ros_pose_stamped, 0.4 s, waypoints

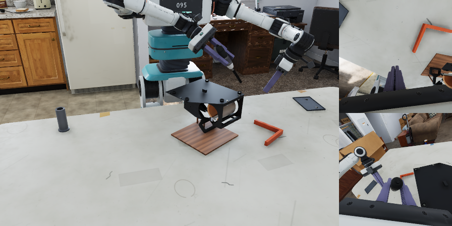R 428 129 282, 56 64 -52, 40 -76 -50, 30. L 432 330 131, -27 -33 -91, 77 -64 0, 2. Base. Camera 1528 -378 659, -86 20 -47, 23 97 0
right_pose: {position: {x: 0.4275, y: 0.1291, z: 0.2824}, orientation: {x: -0.867, y: -0.096, z: -0.360, w: 0.329}}
right_gripper: {position: 0.0297}
left_pose: {position: {x: 0.4318, y: 0.3301, z: 0.1315}, orientation: {x: 0.884, y: 0.413, z: -0.197, w: 0.092}}
left_gripper: {position: 0.0017}
base: {forward: 0.0000, left: 0.0000, turn_left: 0.000}

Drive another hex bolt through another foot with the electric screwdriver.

right_pose: {position: {x: 0.4273, y: 0.1289, z: 0.2830}, orientation: {x: -0.869, y: -0.092, z: -0.358, w: 0.328}}
right_gripper: {position: 0.0009}
left_pose: {position: {x: 0.4267, y: 0.2558, z: 0.1496}, orientation: {x: 0.753, y: 0.602, z: -0.209, w: 0.165}}
left_gripper: {position: 0.0000}
base: {forward: 0.0003, left: 0.0000, turn_left: 0.000}
